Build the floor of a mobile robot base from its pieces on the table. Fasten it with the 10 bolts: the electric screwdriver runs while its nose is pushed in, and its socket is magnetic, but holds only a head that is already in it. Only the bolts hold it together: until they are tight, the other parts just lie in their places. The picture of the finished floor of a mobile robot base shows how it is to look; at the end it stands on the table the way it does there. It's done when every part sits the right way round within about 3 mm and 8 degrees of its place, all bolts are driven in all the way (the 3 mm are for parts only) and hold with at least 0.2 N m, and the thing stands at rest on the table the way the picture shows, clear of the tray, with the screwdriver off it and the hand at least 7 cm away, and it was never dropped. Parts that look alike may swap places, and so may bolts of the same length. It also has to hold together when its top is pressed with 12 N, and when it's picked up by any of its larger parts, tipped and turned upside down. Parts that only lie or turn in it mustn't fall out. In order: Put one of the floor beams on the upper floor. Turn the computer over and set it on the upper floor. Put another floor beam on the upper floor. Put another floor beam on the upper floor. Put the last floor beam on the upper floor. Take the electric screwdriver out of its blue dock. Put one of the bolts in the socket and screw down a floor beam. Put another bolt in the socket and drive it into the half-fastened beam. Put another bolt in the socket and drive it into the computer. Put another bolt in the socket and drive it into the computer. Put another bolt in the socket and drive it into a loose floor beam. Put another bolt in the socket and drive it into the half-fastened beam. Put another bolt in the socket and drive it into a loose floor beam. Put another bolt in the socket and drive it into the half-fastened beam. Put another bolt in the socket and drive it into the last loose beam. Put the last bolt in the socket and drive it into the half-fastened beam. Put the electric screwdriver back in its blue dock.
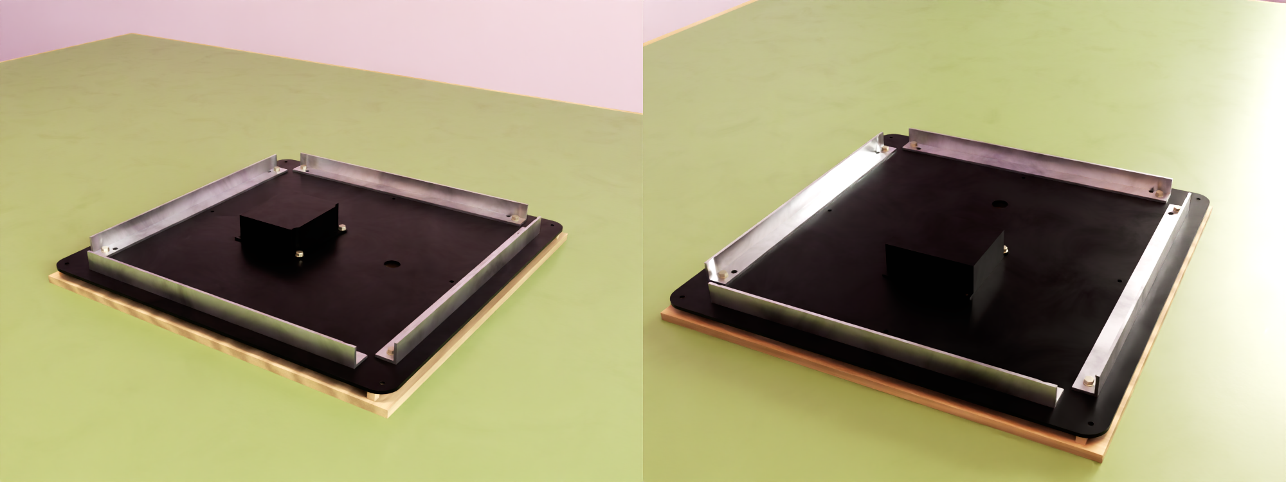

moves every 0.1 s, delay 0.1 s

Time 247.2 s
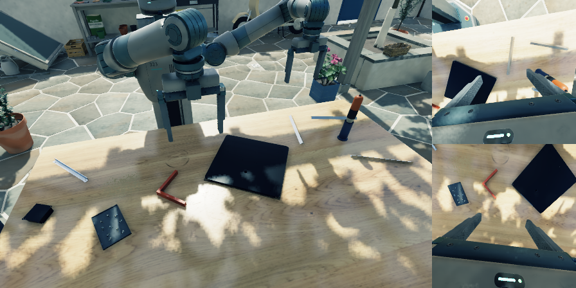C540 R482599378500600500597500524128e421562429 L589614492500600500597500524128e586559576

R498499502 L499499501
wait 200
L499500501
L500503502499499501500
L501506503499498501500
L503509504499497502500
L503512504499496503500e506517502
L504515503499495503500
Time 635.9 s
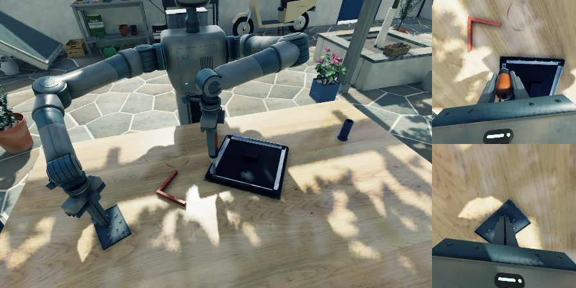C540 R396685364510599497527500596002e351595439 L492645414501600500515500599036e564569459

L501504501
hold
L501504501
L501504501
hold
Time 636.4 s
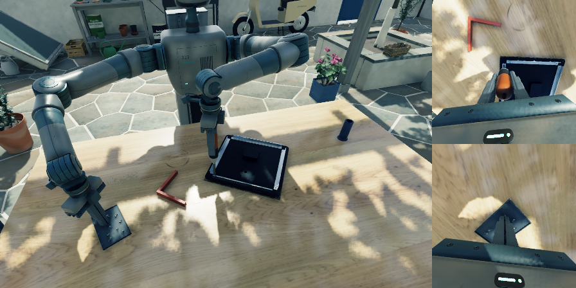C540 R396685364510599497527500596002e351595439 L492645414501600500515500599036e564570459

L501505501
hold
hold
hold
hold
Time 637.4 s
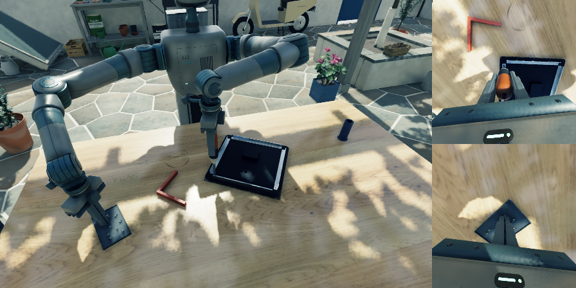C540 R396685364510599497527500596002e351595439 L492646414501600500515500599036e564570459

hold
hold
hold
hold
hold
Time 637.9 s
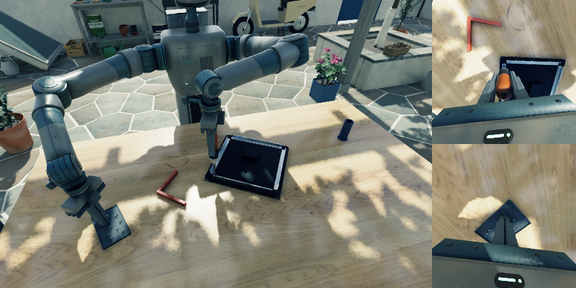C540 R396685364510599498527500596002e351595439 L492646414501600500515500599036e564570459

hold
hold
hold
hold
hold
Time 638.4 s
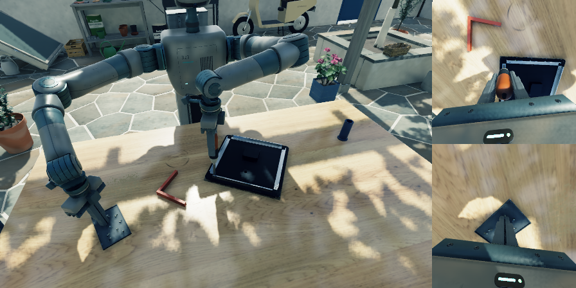C540 R396685364510599498527500596002e351595439 L492646414501600500515500599036e564570459

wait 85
R500498501
R501496501 L501502501
R501491501 L501500501
R501483501 L501496501
R501476501500499501500 L501490501
R503471503500496501500 L500481501
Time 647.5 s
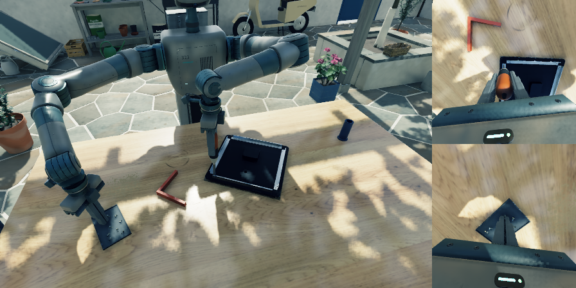C540 R396681364510599497526500596002e350594440 L492645414501600500515500599036e564569459

R507470505501492502500 L500473501
R511472507501487504500 L501465501500499500500
R515476509501483505500 L502468503500498500500
R518480509501480507500 L503473503500497500500
R520482509501478507500 L503480504500496500500
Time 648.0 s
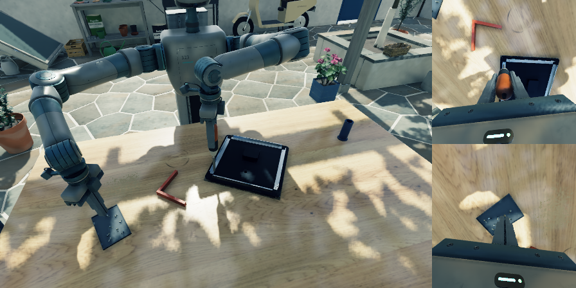C540 R400670366505600500509500600002e353588438 L492634414500600500514499599036e564564461

R520483510500477508500 L504486505499495500500
R521483510499476508500 L504489505499494500500
R520485510499476508500e515487492 L505491506500494500500
R520485510499476507500 L505491506500494500500
R520485509498476507500 L504491506500494500500
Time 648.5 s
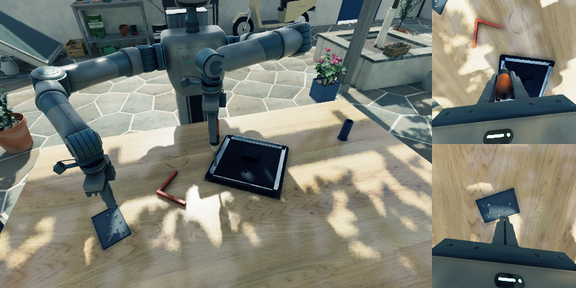C540 R408664369494600499475500597002e358583436 L494630416501600500506500600036e565561462

R519485509498476507500 L504492506500494500500
R520485509497476507500 L504492506500494500500
R521485509497476507500 L504492506500495500500
R522487510496476506500 L505492506500495500500
R523488510496476506500 L505492506500494500500
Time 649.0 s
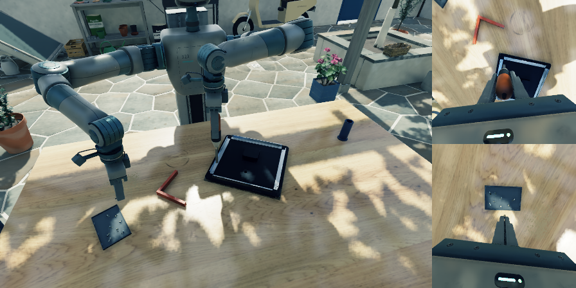C540 R416659373486599491444500583002e361579434 L495628418500600500498500600036e567558464

R523489509495476506500 L505492506500494500500
R523490508495476505500e509491498 L504492506500494500500
R522491508494476505500 L504492505500494500500
R522491509494476504500 L504492505500494500500e501496504
R523491509494476504500 L504492505500494500500
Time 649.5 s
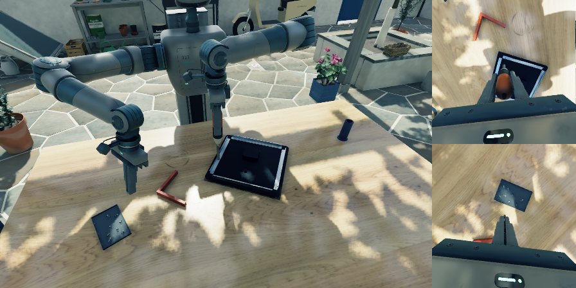C540 R425655376484596478419500559002e364575434 L497625419500600500489500599036e568557465

R524492509494476504500 L504493505500494500500
R524492509493476503500 L504494505500494500500
R524492509493476503500 L504494505500495500500
R524492509493476502500 L504494505500495500500
R525493510493475502500e500497501 L504494506500494500500
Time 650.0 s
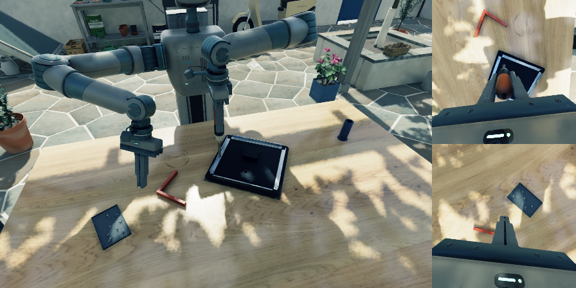C540 R434653379489593464404500528002e364573435 L498623421500600501481500598036e569555467

R525494510492475501500 L504493506500494500500
R525494510492476501500 L505493505500494500500
R525494510492476500500 L505493505499494500500
R525494510493476500500 L504494505500494500500
R525495511493476499500 L504495506500494500500
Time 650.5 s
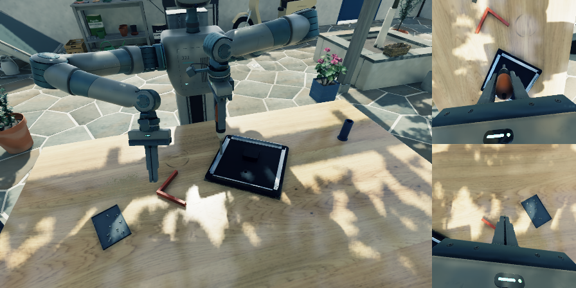C540 R445650383504588452400500490002e362573436 L500621422500600500472500596036e571553469

R526496511493476498500e493503503 L503495506500494500500
R526497512492476498500 L504495506500494500500
R526497512492475497500 L504495506500494500500
R526498513493475497500 L505495505500495500500
R526498513493476496500 L504495505500495500500
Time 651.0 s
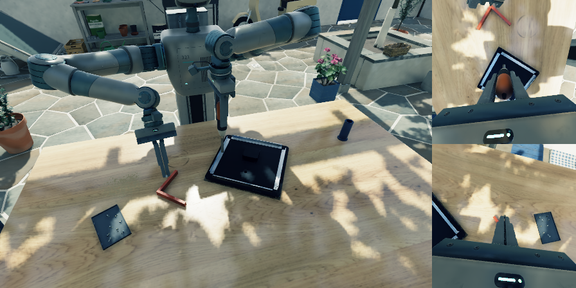C540 R454650387522582448408500460002e358575437 L501620424500600501465500594036e573551470

R526498515493476496500 L504495506500494500500
R526498515493476496500e490508505 L505495506500494500500
R526499516494476495500 L505495506500494500500
R526500516494476495500 L504496505500494500500
R527500516495475494500 L504496505500494500500
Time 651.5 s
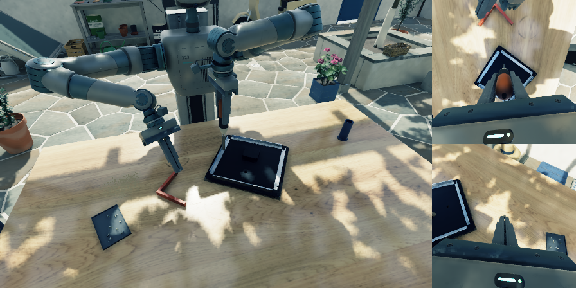C540 R465650393544576452427500432002e354579439 L502619426500600501457499590036e574550472

R527501516495475494500 L504496505500494500500
R526501517495475493500e497505501 L504496506499494500500
R526501518496476493500 L504496506499494500500
R525502518496476493500 L504496506500494500500
R524504519497476493500 L504497505500495500500
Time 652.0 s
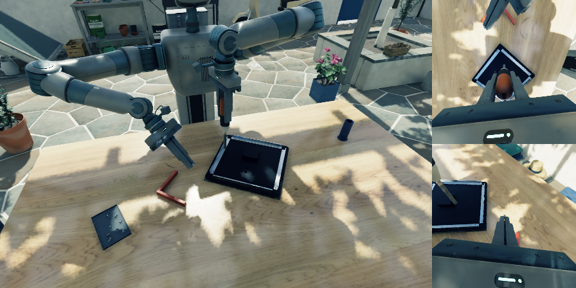C540 R475651399565569467455500411002e352581440 L504618428500600500450500586036e576549473

R524504519497476493500 L505497505500495500500
R524503518498477493500 L504496505500495500500
R523502517498479493500e510511492 L504496506500495500500
R521502516498480493500 L504496506500495500500e501498503
R521504517498479493500 L504497505500495500500
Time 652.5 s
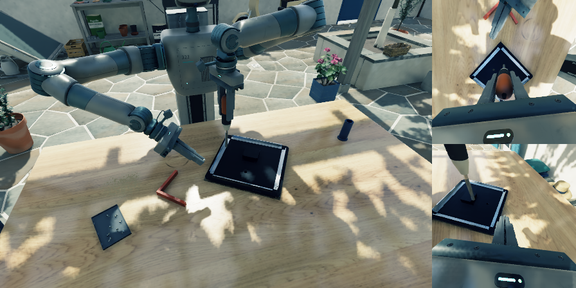C540 R484653406578561488485500401002e355583438 L505618429500600500443500582036e577548475

R522504519499478492500 L504497505500494500500
R522505521500476492500 L504498505500494500500
R522505522500476491500 L504498505500494500500
R521506523501475491500 L504498505500494500500
R521507523501475491500 L504498506500494500500
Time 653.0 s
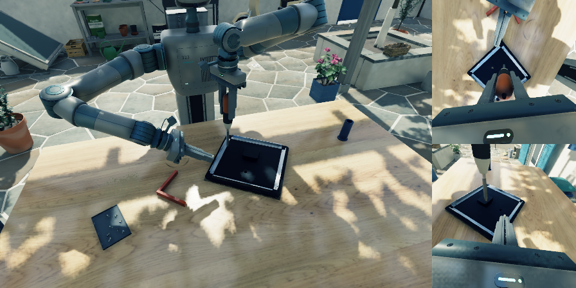C540 R493656414584553515518500402002e359605434 L506618431500600501437500578036e578547476

R521508523502475492500 L504498506500494500500
R521508524502476492500 L504498505500495500500
R520509524503476492500 L504499505500495500500
R519509523503476493500 L504499505500494500500
R518509522504476493500 L504499506500494500500
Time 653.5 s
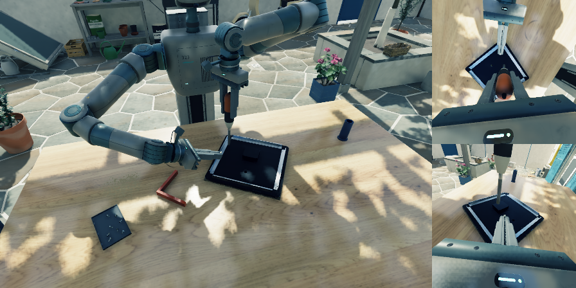C540 R501660424577542548553500415002e372621430 L508618432500600501430500572036e580546477

R517509521504476494500 L504498506500494500500
R517511521505476494500 L504499506500494500500
R517511521505476494500 L505500506500494500500
R516511520505478495500e559515491 L505503506500495500500
R514510518504480496500 L505506507500496500500
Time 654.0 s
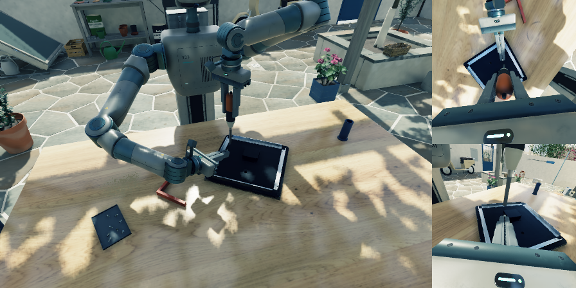C540 R507664431561532572576500435002e394631426 L510619434500600501425500566036e581545479

R511508514503485498500 L504509507
R507506510502489498500 L503511506
R504503507501494499500 L503510505e503504499
L502508504
L501504503
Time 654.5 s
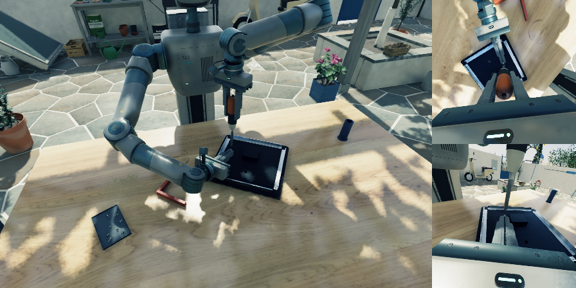C540 R510667435550528582585500448002e406633425 L511623436500600501424500565036e583547479

hold
hold
L500498501500499500500
hold
hold
hold
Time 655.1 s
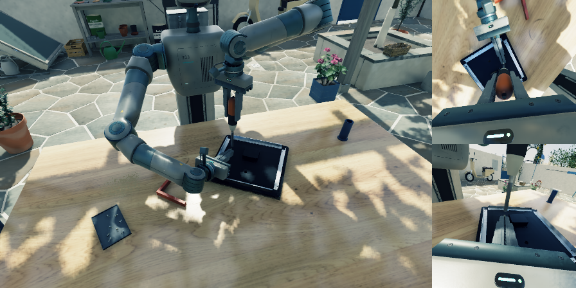C540 R511667435550528582585500448002e406633425 L511624436500600501423500564036e583547479

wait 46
L498499499
L496501495
L496503495
L497504497
L499503499
R500498501 L500502501
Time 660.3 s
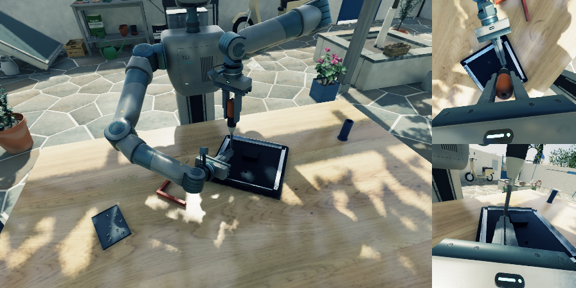C540 R511667435550528582585500448002e406633425 L510626434500600501423500564036e582548478

L500501502499504500500
L499501502499511500500
L499500502500526500500
L499500502500544500500
L499500502500557500500e504519492
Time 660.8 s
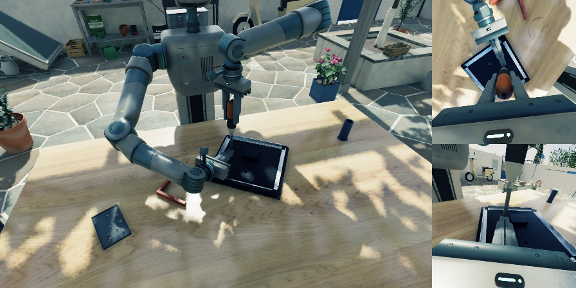C540 R511667435550528582585500448001e406632425 L510627435501600500435500576036e583551477

L499500503500564500500
L500499503500566500500
L500499503500567500500e505521493
L500499502501551501500
L500499502501528500500
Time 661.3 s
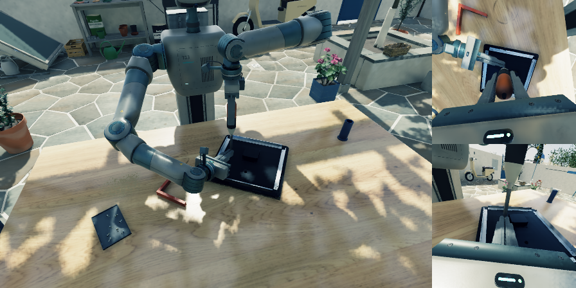C540 R511667435550529582585500448001e406632425 L510627435501600500519500598036e585558474

L500499501500496500500
L499499501500469500500
L499499501500449500500e496487503
L500499500500439500500
L500499500500435500500
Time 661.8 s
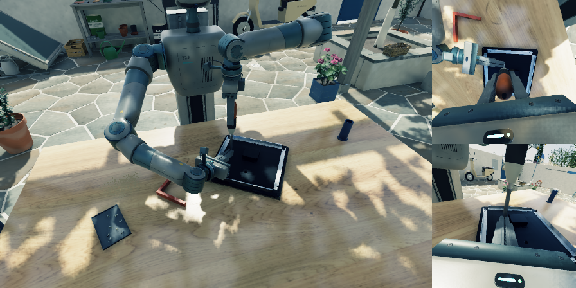C540 R511667435550528582585500448001e406632425 L510627435501600500498500600036e584555475

L500499500500434500500e493482506
L500499500500452500500
L499499501500479500500
L499498501500499500500
hold
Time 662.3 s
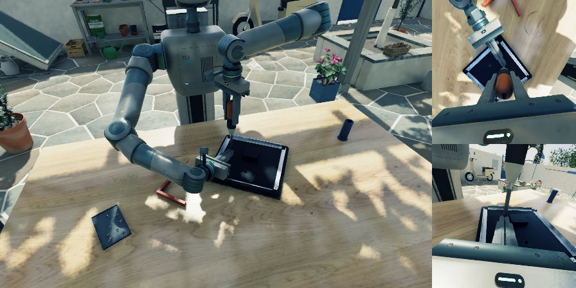C540 R511667435550528582585500448001e406632425 L510627435501600501437500577036e583550477

L500498502
hold
hold
hold
hold
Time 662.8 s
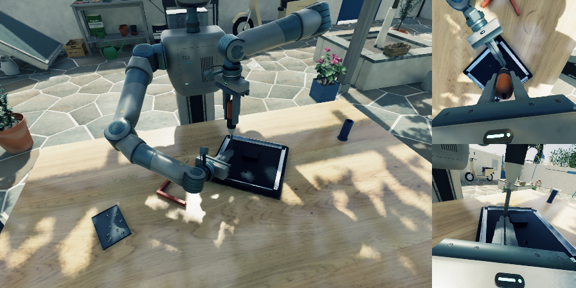C540 R511667435550528582585500448002e406632425 L510627435501600500439500580036e583550477

hold
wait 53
R500500501500500500514
R500500501500500500508
hold
hold
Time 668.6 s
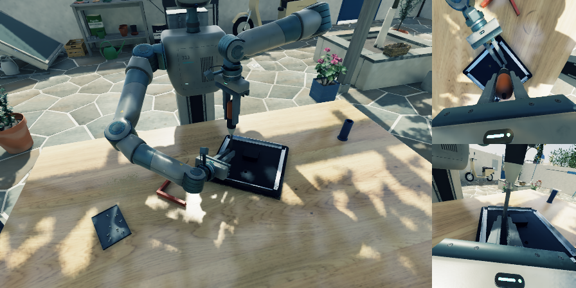C540 R511667435550528582585500448009e406633425 L510627435501600501439500580036e583551477

R499499501
R497499498
R495500494
R491502488499501501500
R487503483498503501504 L500498500
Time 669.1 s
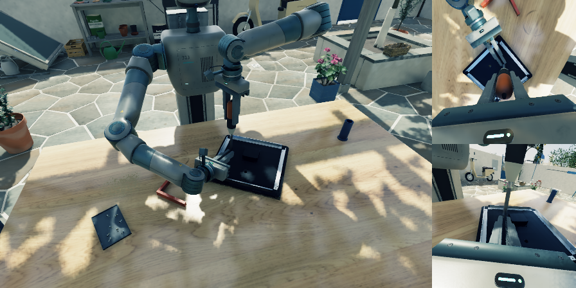C540 R509667433550528582585500448009e406633425 L510627435501600501439500580036e583551477

R482503478497506502500 L503499497
R478503475495510503500 L508500493
R475503475494515505500 L516501484
R474503477493518506500 L524502475
R473502478492521507500 L534503464
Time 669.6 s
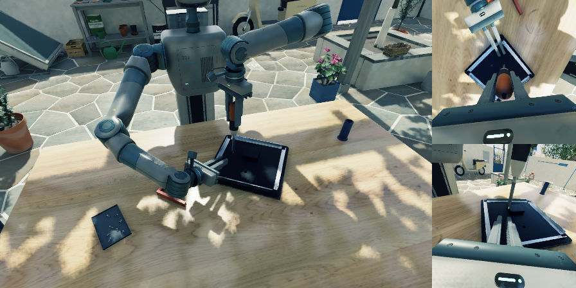C540 R501669423560536571576500435013e394630426 L514628430501600501440500580036e585553477

R473501478492522508500 L542504457e510516498
R473501477493522509500 L547505453
R473500477493522509500 L548506452
R473501477494522510500e458476512 L548506452
R473501477494522510500 L547507453
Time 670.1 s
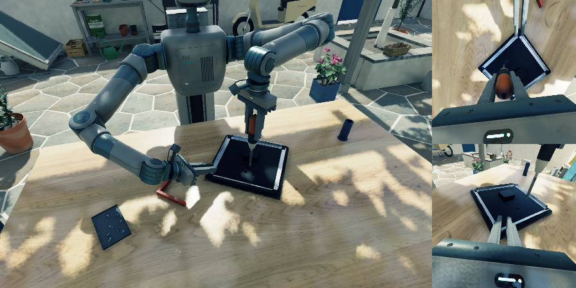C540 R490670413573551545553500415013e372622431 L532631411500600501440499580036e588560475

R472500477495522510500 L543508457
R471500477495522510500 L536511462
R470500477496522511500 L526514471
R470500477497522511500 L515517480
R470500478498522511500e480470508 L507517489
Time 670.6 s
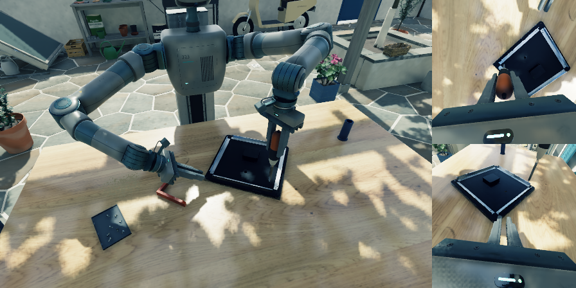C540 R478671403575564518524500403013e358611436 L546636397500600501439499580036e587567471

R471500479498522511500 L502516495e496511495
R470500478499521511500 L500512499
R469499478500521512500 L500506501
R469501478501522512500 L500503502
R469501478501522512500
